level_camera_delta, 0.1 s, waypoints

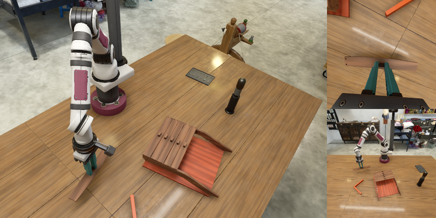R -188 742 405, -1 100 -1, -37 -1 -93, 17. Camera 829, 6 72 69, 100 -8 0

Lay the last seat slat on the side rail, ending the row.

R590470530501499499492
